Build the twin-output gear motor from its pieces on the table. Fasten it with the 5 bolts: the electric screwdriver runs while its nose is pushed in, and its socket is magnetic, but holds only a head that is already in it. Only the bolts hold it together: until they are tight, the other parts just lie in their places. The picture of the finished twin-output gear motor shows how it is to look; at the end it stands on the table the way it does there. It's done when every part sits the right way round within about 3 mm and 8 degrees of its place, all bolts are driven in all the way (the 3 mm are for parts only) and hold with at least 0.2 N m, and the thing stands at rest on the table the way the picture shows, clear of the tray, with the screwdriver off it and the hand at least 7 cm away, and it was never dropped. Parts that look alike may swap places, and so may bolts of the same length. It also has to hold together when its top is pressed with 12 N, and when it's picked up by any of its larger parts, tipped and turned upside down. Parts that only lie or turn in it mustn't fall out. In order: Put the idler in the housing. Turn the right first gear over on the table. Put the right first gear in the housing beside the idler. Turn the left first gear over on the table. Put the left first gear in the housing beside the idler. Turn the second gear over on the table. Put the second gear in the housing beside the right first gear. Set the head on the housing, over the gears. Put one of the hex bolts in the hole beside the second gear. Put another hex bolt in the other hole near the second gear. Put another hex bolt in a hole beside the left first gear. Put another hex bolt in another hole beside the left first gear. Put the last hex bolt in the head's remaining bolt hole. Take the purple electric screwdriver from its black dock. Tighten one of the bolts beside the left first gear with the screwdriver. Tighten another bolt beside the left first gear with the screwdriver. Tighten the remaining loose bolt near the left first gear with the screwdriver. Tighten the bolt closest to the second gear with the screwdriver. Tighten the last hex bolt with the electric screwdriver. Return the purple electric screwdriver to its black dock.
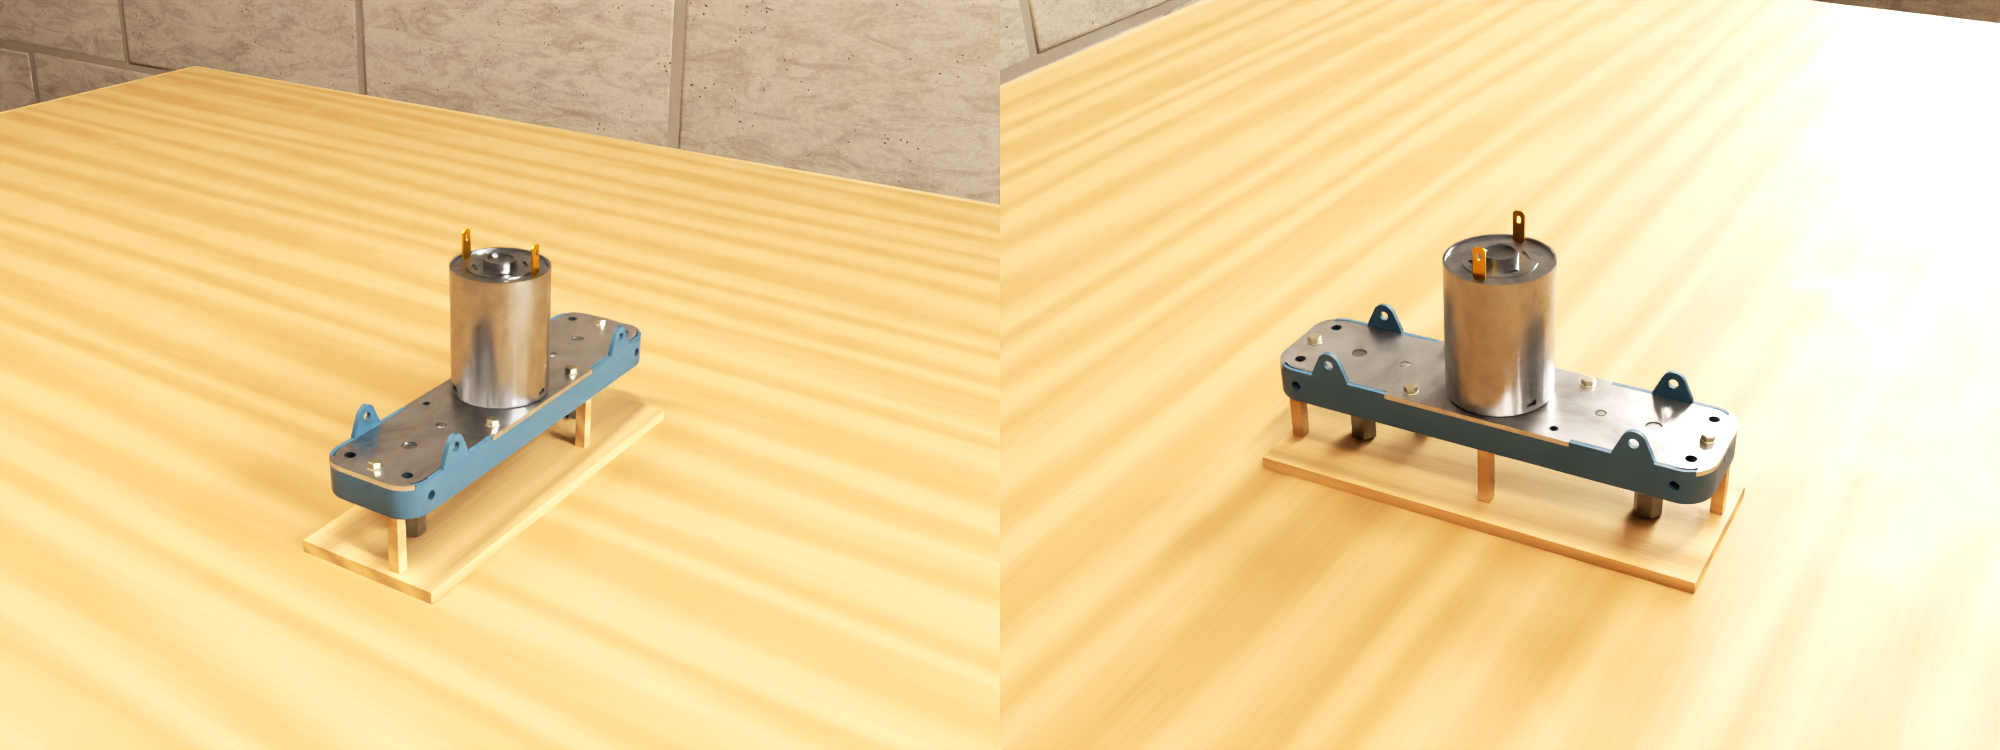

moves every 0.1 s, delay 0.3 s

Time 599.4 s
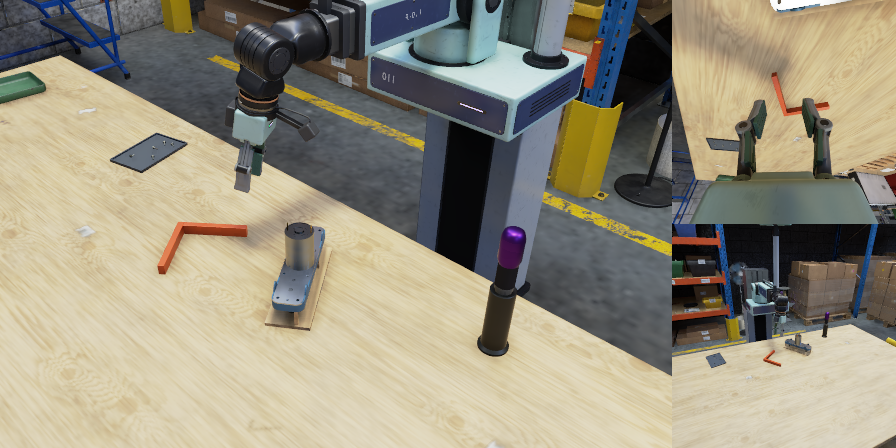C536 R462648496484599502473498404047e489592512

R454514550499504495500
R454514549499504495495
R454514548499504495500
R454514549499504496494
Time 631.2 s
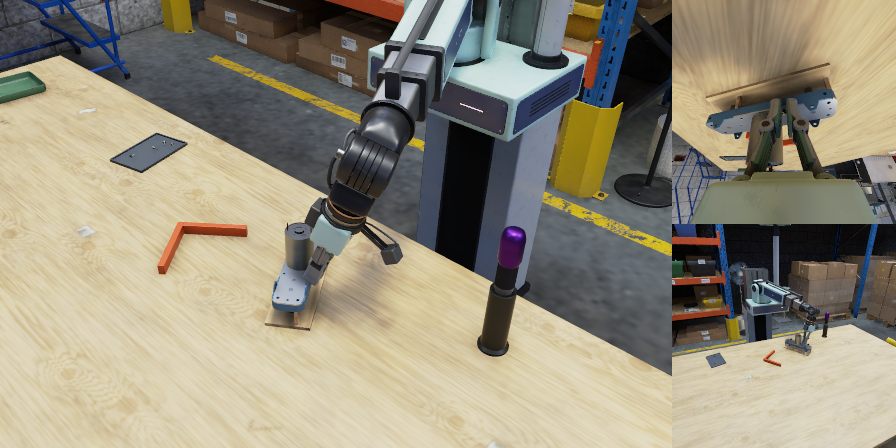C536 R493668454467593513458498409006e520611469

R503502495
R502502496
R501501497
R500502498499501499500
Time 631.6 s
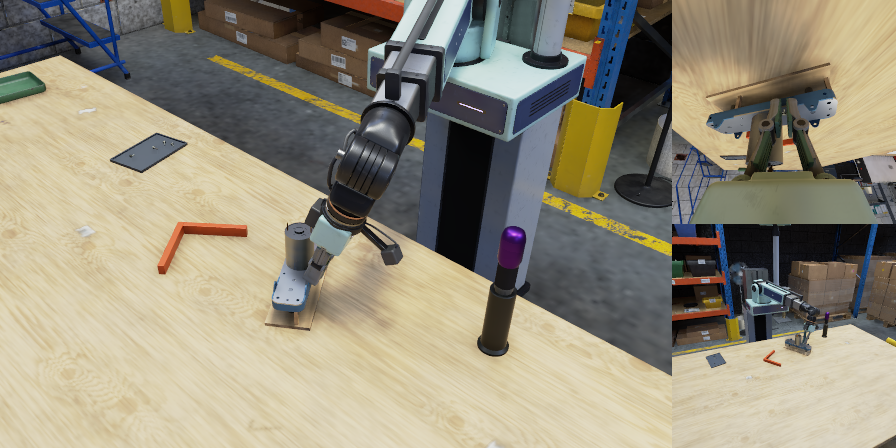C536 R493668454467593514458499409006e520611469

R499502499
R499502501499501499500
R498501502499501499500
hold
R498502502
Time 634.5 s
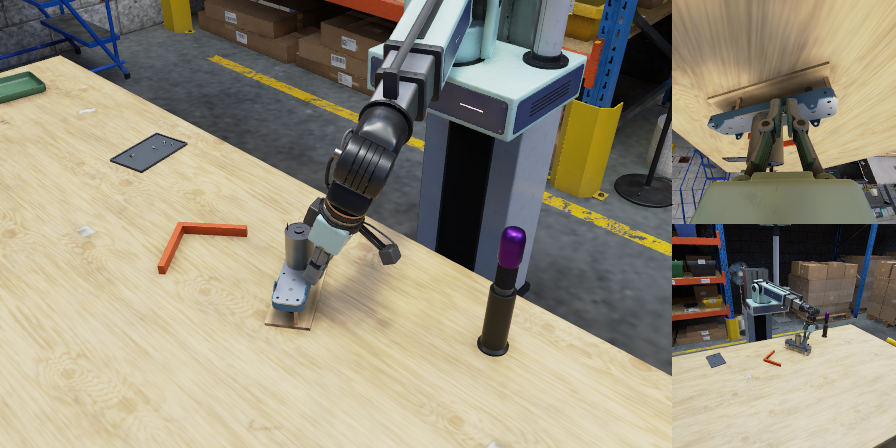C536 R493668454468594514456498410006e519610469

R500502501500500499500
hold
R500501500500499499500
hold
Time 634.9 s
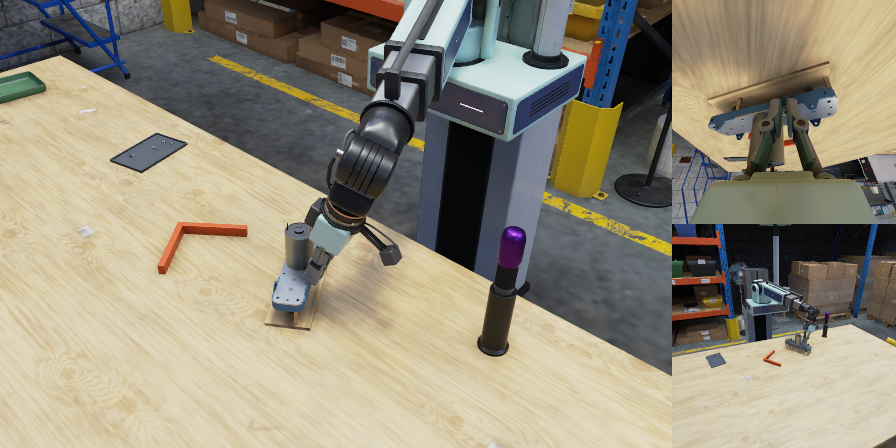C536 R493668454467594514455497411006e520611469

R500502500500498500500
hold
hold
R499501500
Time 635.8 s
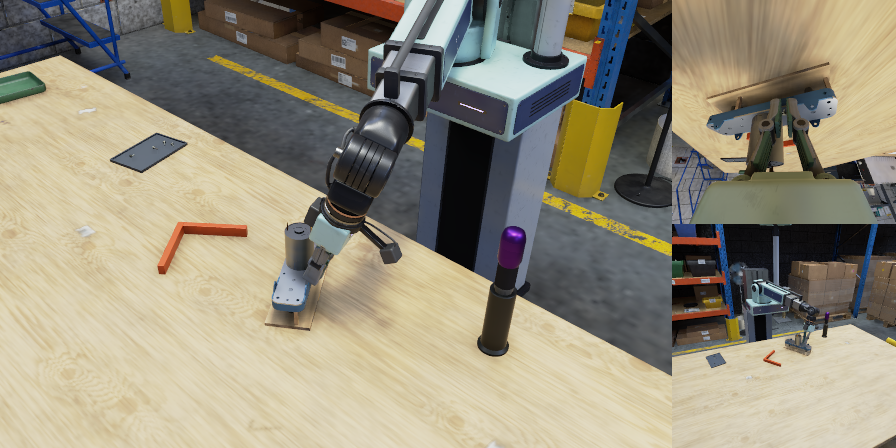C536 R493668454468594513457498410006e520610470

R496502503
R497502504
R498502503
R499501502
R500502501501500500500
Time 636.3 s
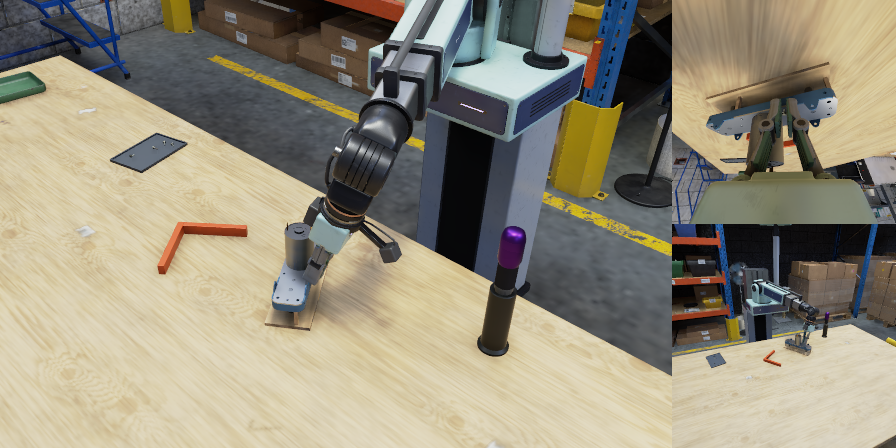C536 R493668454468594512457497410006e519610470

R501502500501499500500
R502502499
R502502499501499500500
R502501498
hold
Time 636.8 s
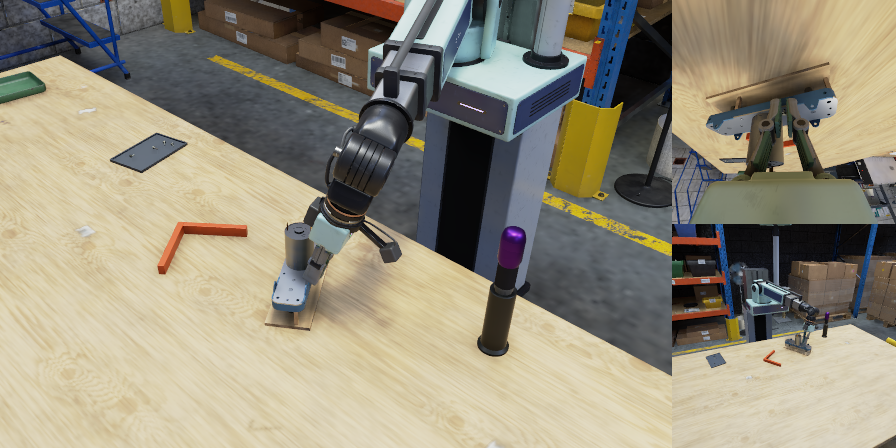C536 R493668454468594512458497409006e519610470

R501502498
hold
R501502499
hold
R502501500
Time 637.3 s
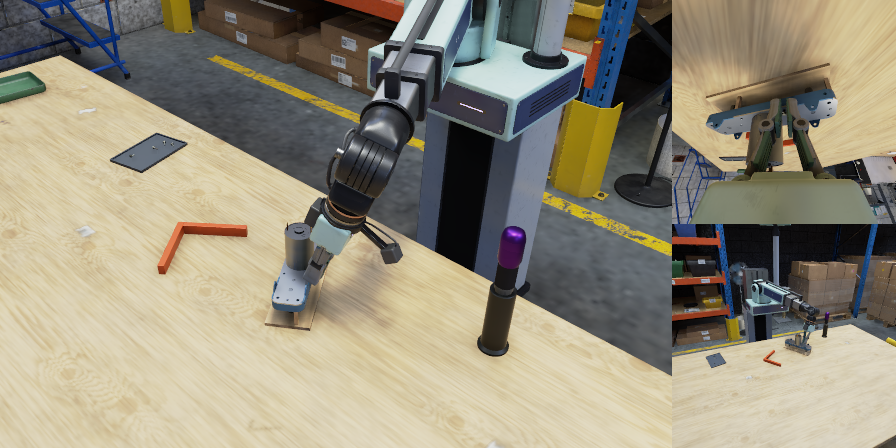C536 R493668454467594513458498409006e520611470

R501499500
R501498501
R500498501
R500500501
R500501501
R500502501
R500502501
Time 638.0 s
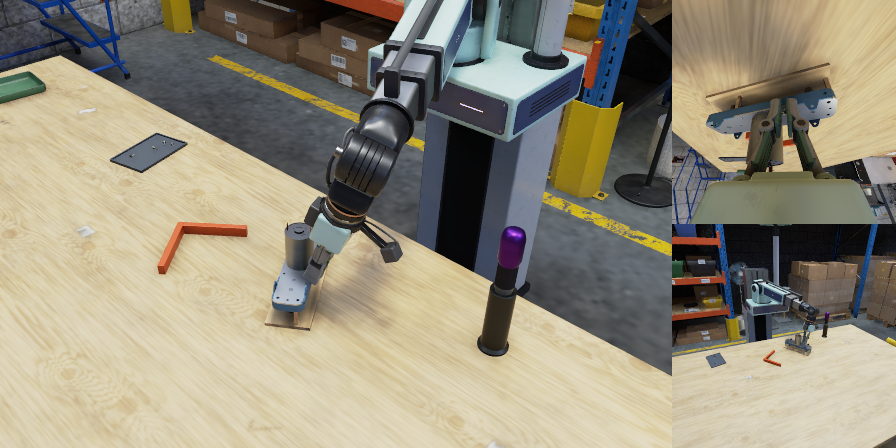C536 R493668454468594513459498409006e520610470

R500502501500499500500
R500502500
R500502501
R501502502
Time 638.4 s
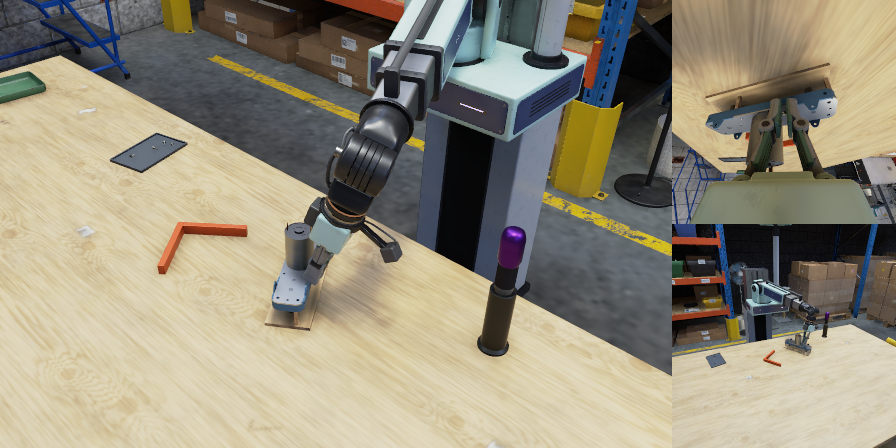C536 R493668454468594512459498409006e520610470

R502501502
R502501501
R503502501
hold
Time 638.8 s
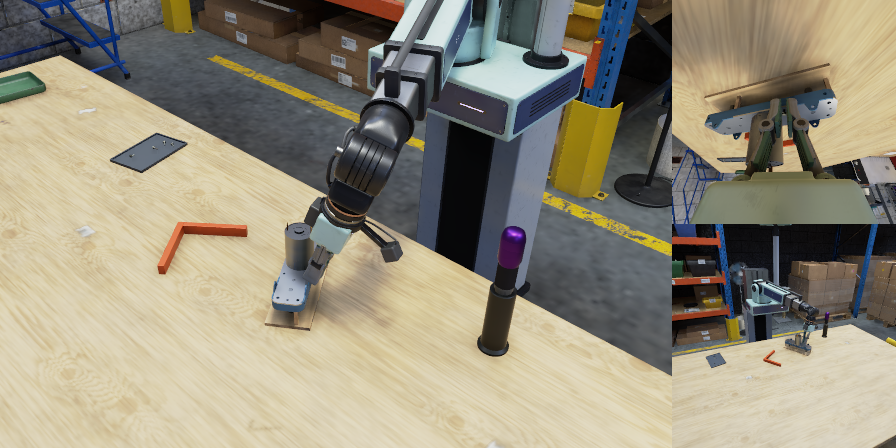C536 R493668454467594512460497409006e520610471

R504501501
R504501500
R503501500501500499500
R502502499501499499500
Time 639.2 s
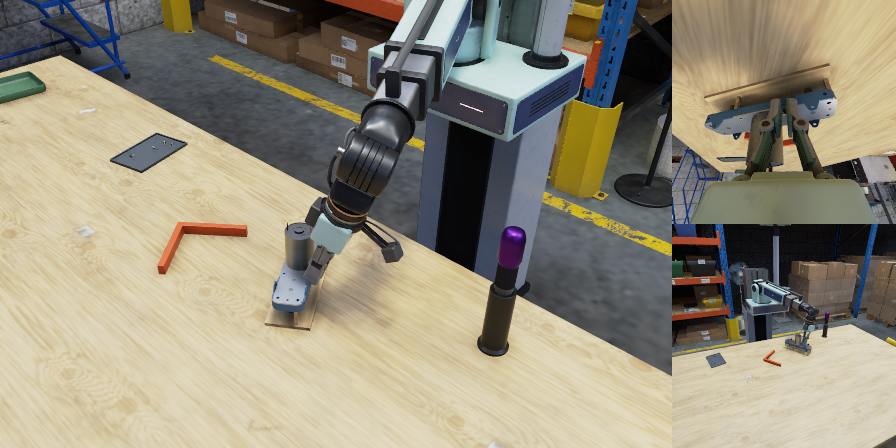C536 R493668454466593512460497408006e520610471

R500501499500498498500
R499501499
R498502499
R497502499500499500500
R497501499
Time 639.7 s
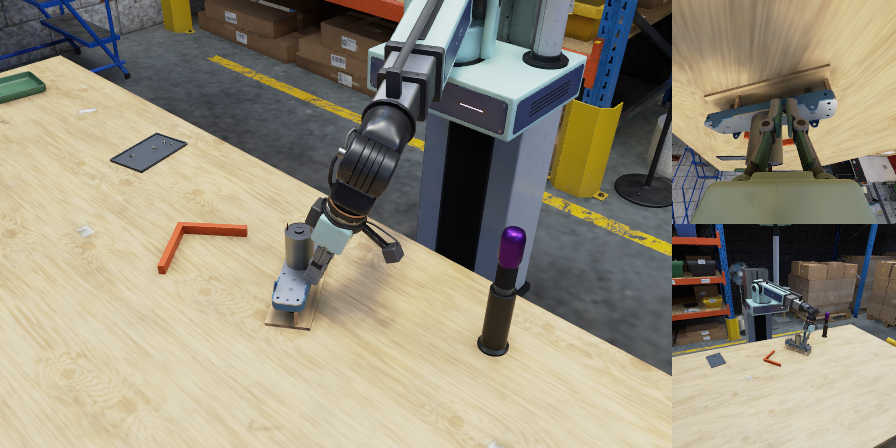C536 R493668454466593512461498408006e520611470

hold
R498502499
hold
hold
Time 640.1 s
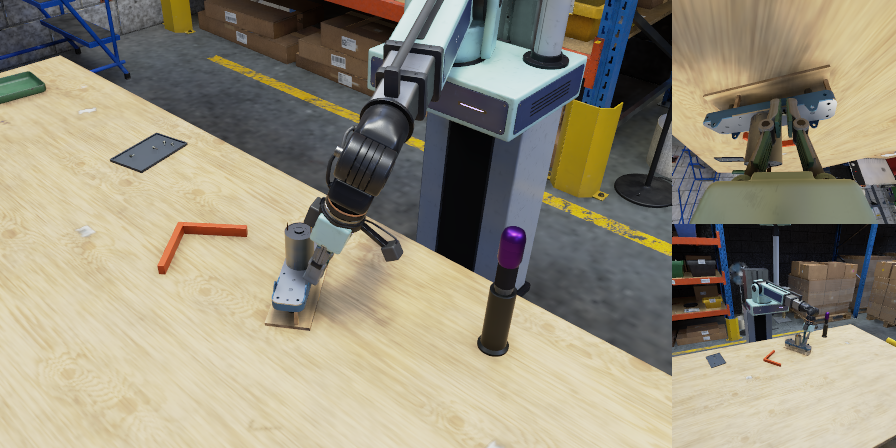C536 R493668454467594512462498408006e520610471

R498502498
R497501497
hold
R496502498
R497501498
R498500499499501501500
R498499499
hold
R499499499
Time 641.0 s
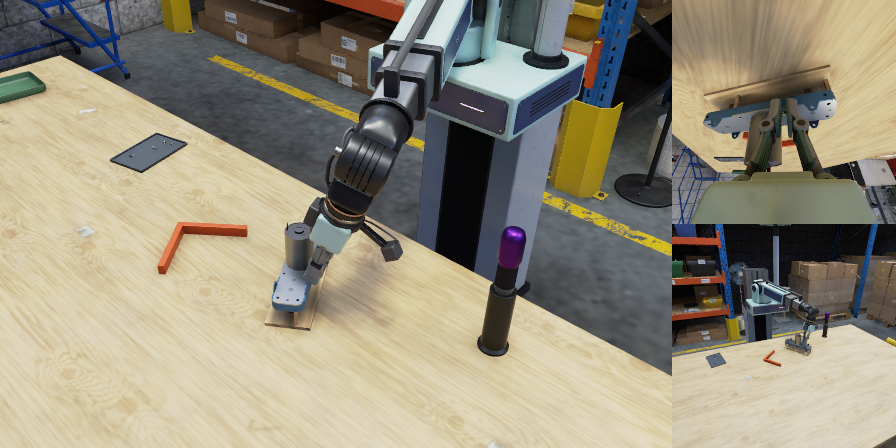C536 R493668454468594512462499408006e519610470

hold
hold
R499500500500500500500
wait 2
R499500499500500500514
R499500499500500501505
hold
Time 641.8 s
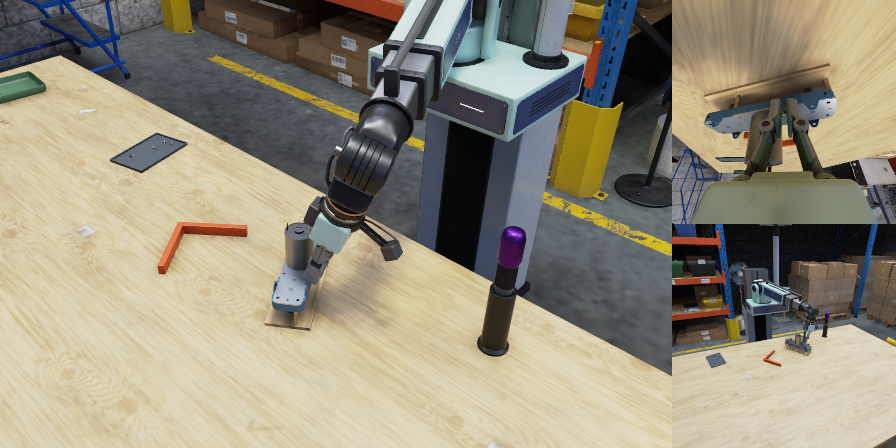C536 R493668454468594512461498408006e519610471

hold
hold
hold
hold
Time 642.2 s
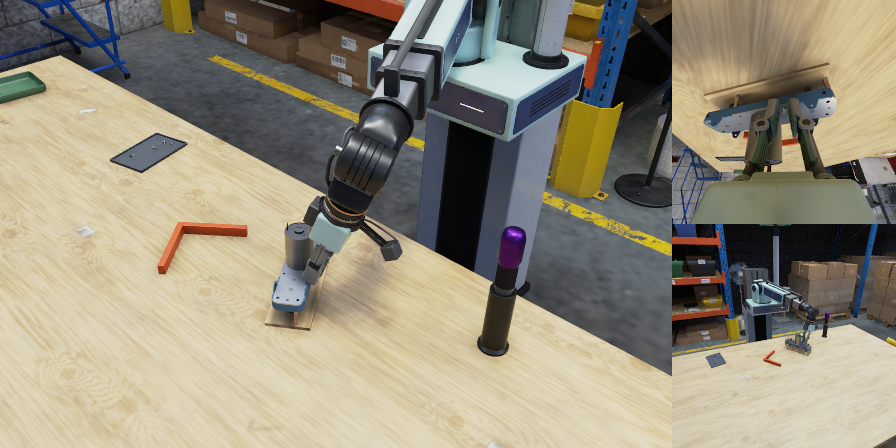C536 R493668454467594512461498408010e520610470

hold
hold
hold
hold
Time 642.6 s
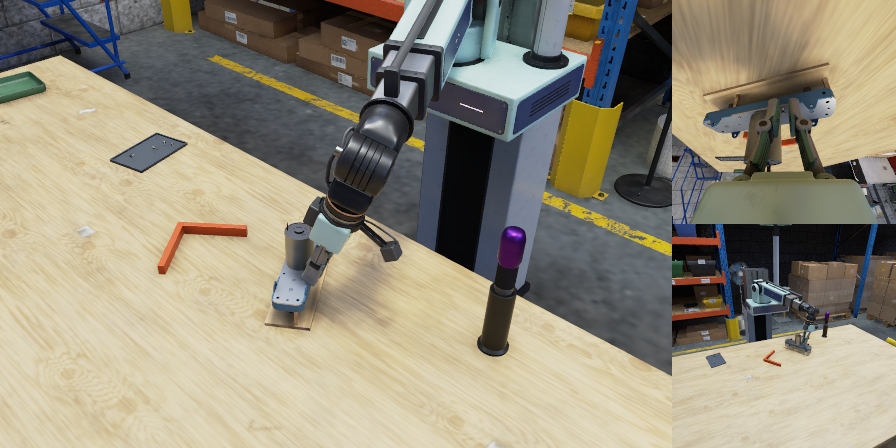C536 R493668454467594512461498408011e520610470

hold
hold
hold
hold
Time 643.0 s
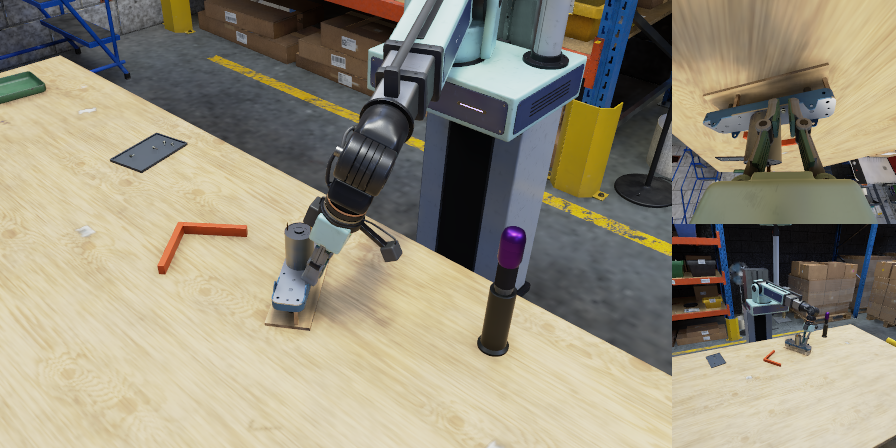C536 R493668454467594512461498408011e520610470

hold
hold
hold
hold
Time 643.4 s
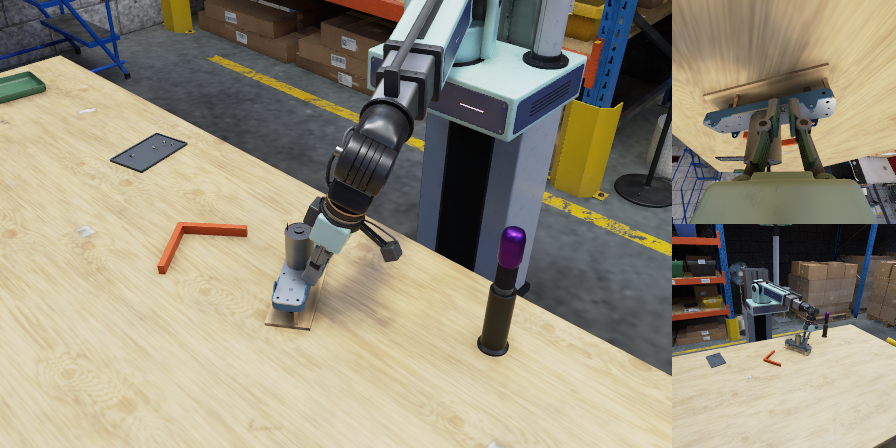C536 R493668454467594512461498408011e520610470

hold
hold
hold
hold
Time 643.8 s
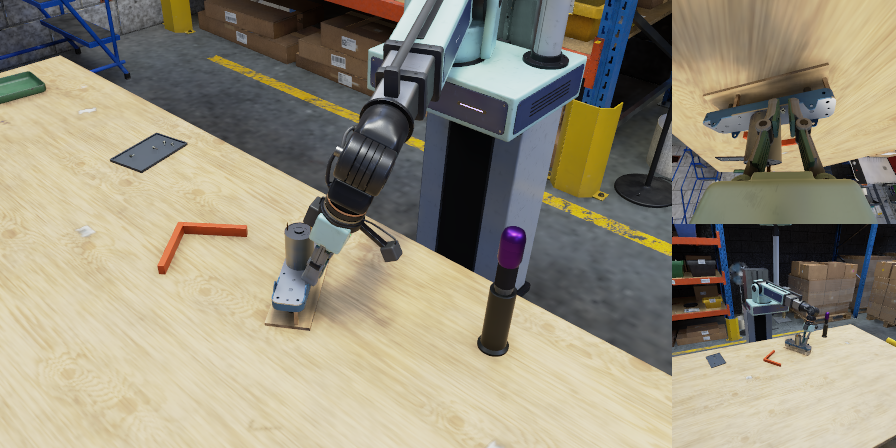C536 R493668454467594512461498408011e520610470

hold
hold
hold
hold
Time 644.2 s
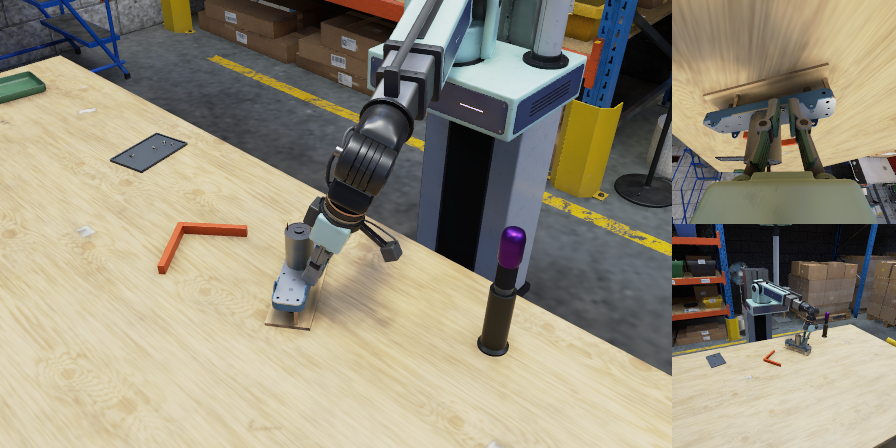C536 R493668454467594512461498408011e520610470

hold
hold
hold
hold
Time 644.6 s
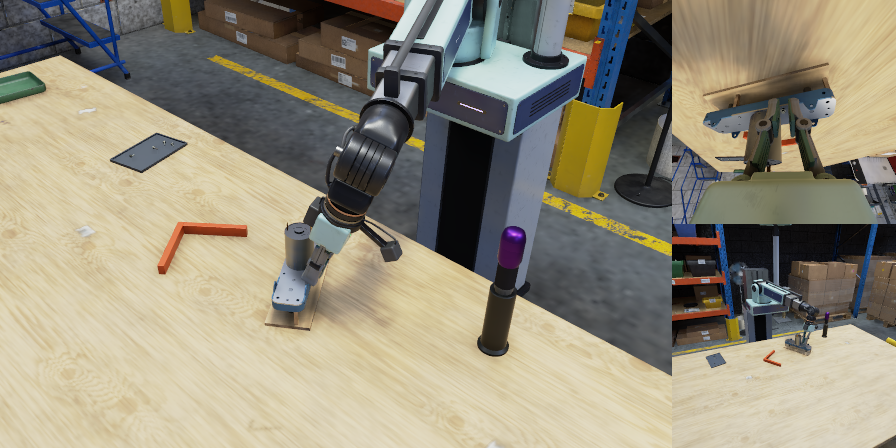C536 R493668454467594512461498408011e520610470

hold
hold
hold
hold
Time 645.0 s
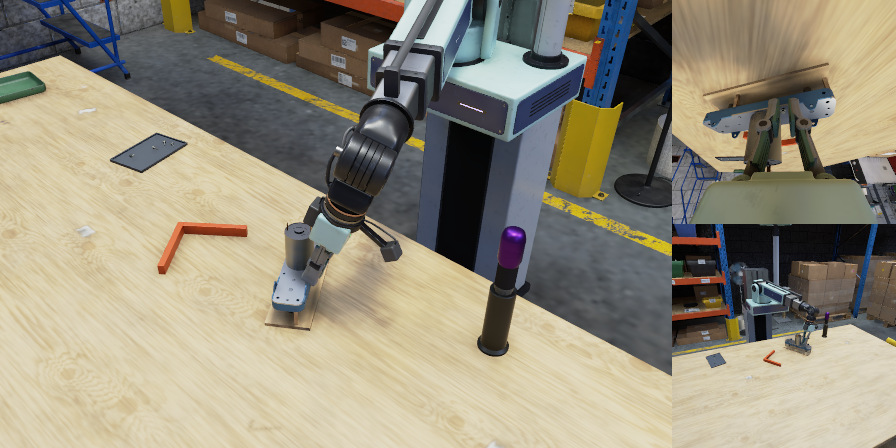C536 R493668454467594512461498408011e520610470

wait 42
R500499500
R500496500
R501491500
R503482500
R505472499
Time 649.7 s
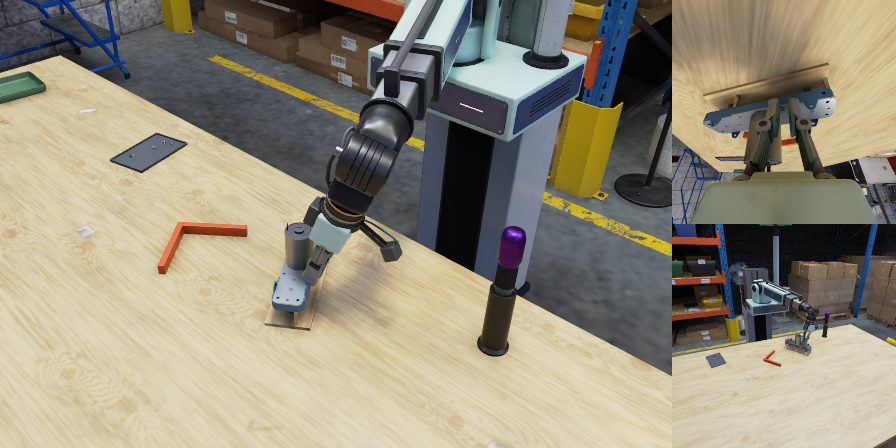C536 R493667454467594512461498408011e520610470

R504460499
R502452501500500499500
R497450508499501498500
R491454517498503496505
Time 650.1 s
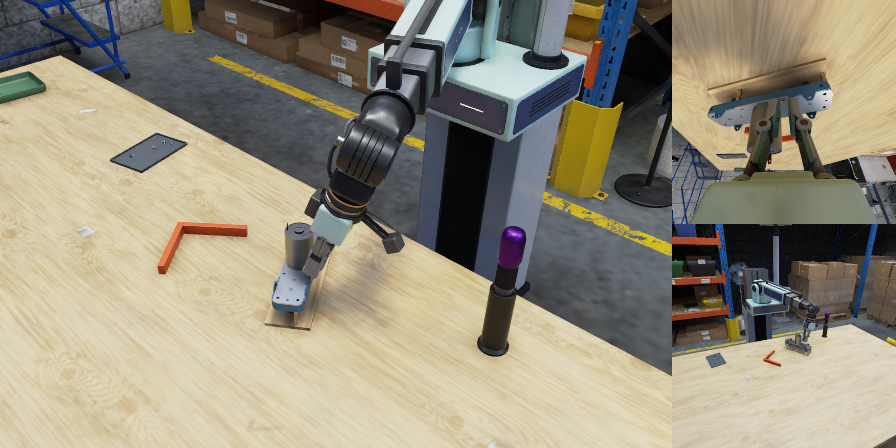C536 R494662454467594512461498408011e520606470

R482465529497505492500
R475477539496507490503
R468487546494509488500
R465494551493510487500
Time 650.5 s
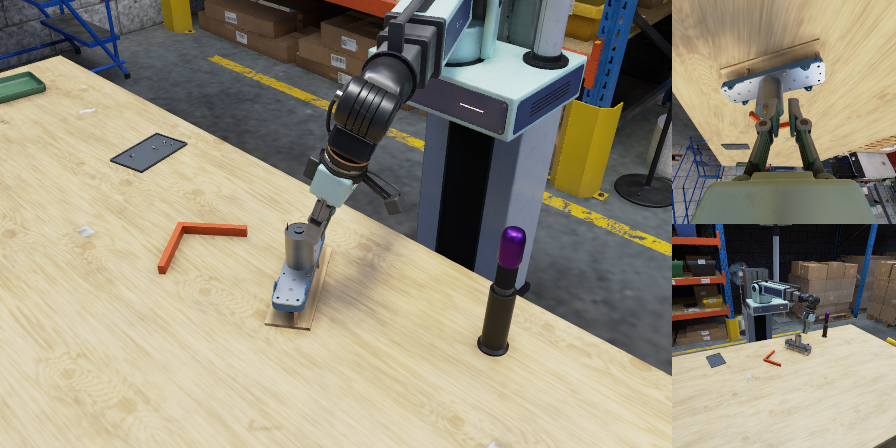C536 R493646456469595511460497408011e519592473

R463497554493511487500
R462499556492511487500
R462501556492510487500
R463503556491510487504
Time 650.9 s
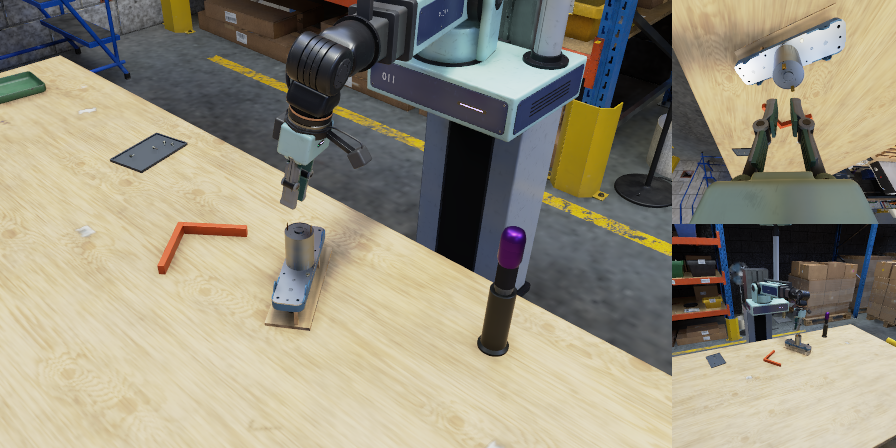C536 R484640470483598507451498413016e506585488

R464506556491510487500
R464509556491510488505
R464512555491510489500
R465514554491510489500
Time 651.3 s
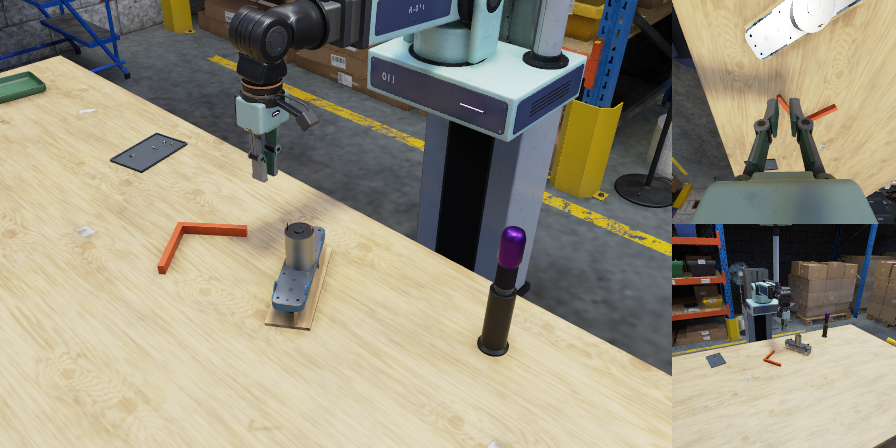C536 R471640489499600498440498420014e489585508

R465514554490511489500
R464514554490511489503
R463513555489510490500
R462512555489510490500
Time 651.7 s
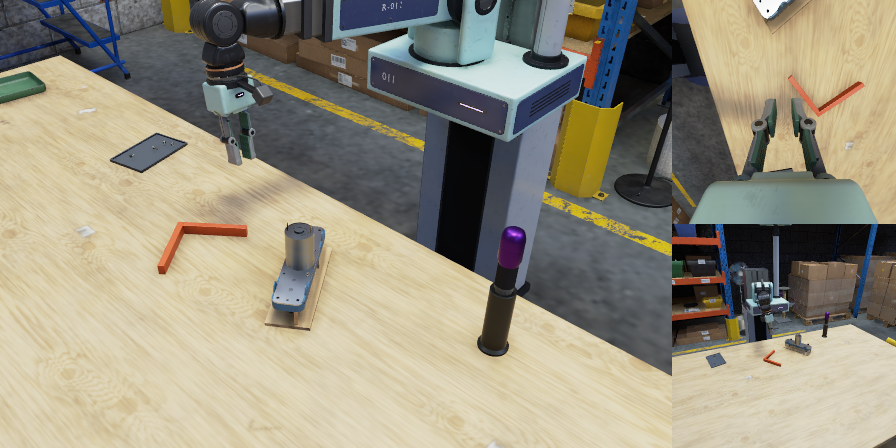C536 R458644508512598486431498428019e473588528

R462511555489510491500
R463512553489510491500
R464513551488510491500
R464514551488510492505
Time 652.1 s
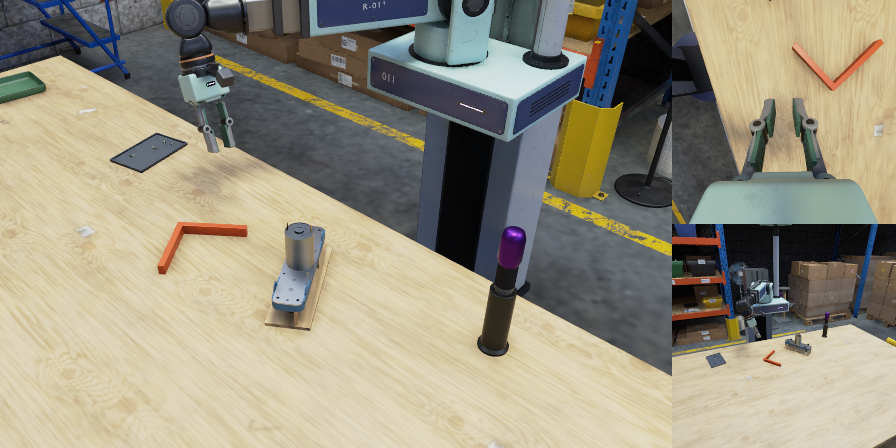C536 R444649529523592469421499438022e454596555

R464516551488510492500
R464518552488510493500
R465522552488510493497
R465525552487509493500
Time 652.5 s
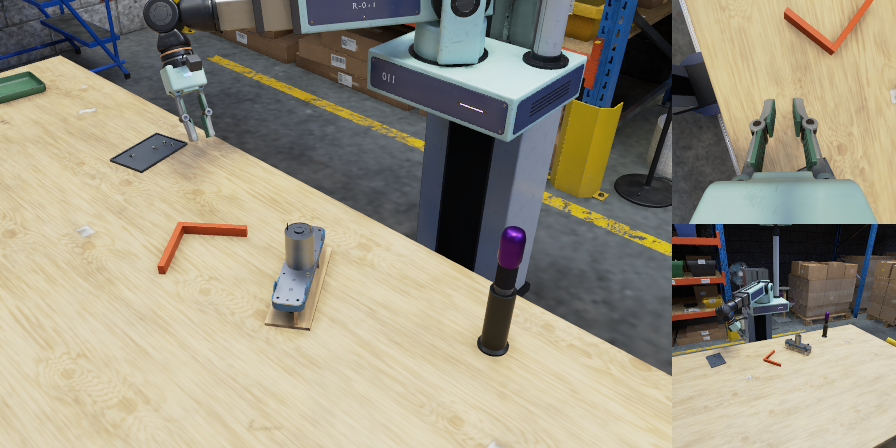C536 R434652545527585455415499447024e443602572

R465527552487509494500
R465527552487509494507
R465527551488509495500
R466527548488509495500
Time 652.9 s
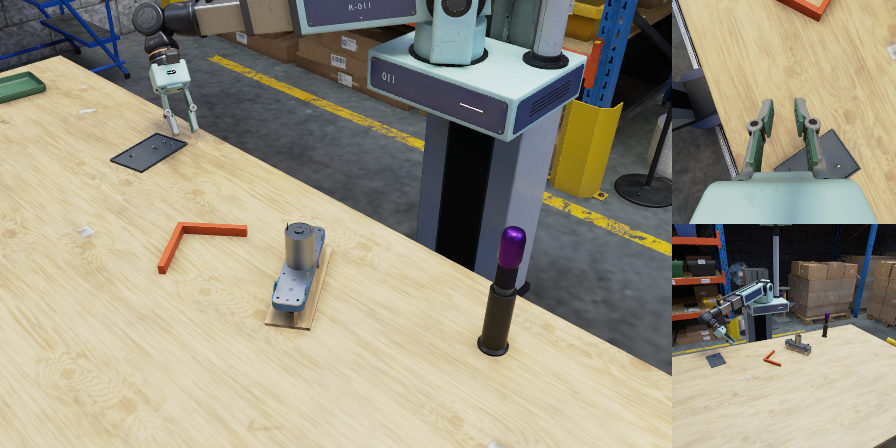C536 R422659563528575440410499457027e430613594

R471526540490508496500
R478524532492506497500
R486519520
R493514511497502499500
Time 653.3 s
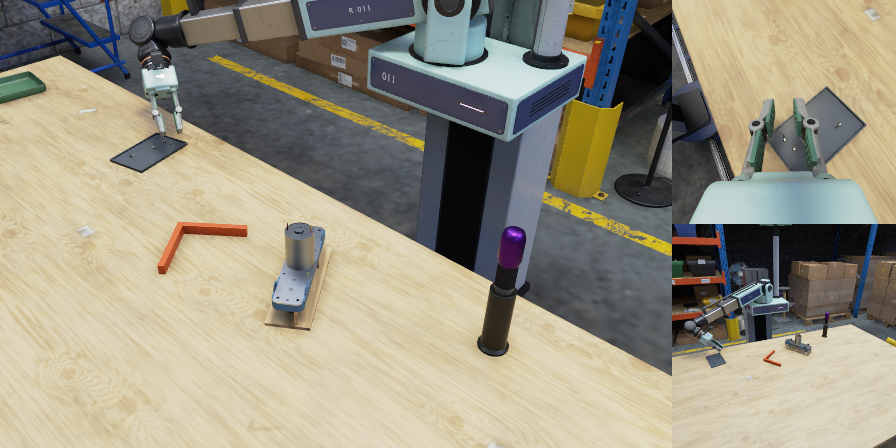C536 R410668580525562426406499467024e419627615

R497508504499501500500
hold
hold
hold
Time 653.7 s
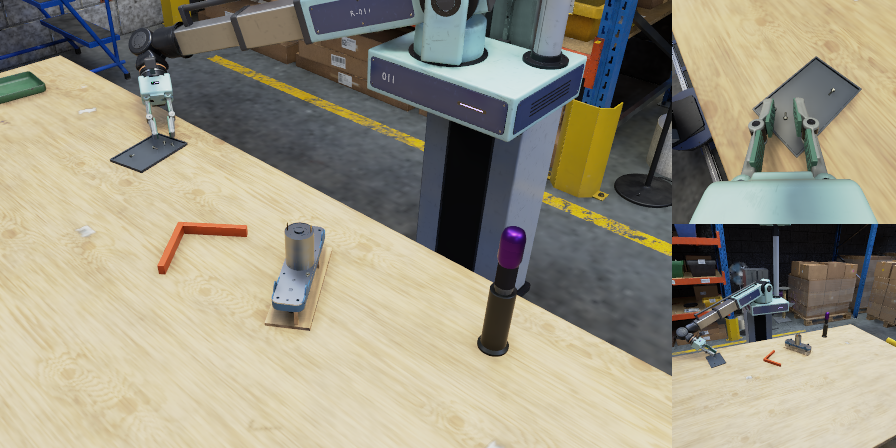C536 R404675589523556420404499472024e414637626

hold
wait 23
R500500500500500500495
R500501500
R500503500500500500492
